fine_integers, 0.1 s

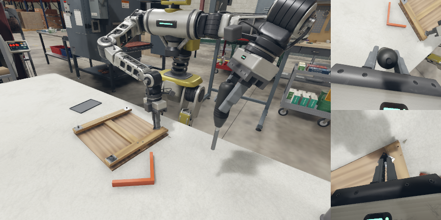R 338 128 47, 2 14 -99, 30 95 14, 6. L 475 426 305, 24 -35 -91, -82 -57 1, 36. Base. Camera 857 522 481, -73 -49 -48, -58 82 4
33819,12773,4652,-4693,-30949,-2171,633,47463,42646,30464,25587,-13289,5610,3558,0,0,0

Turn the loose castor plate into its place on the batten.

33808,12771,4668,-4706,-30957,-2190,0,47435,42644,30580,25586,-13290,5620,2502,-19,-2,1
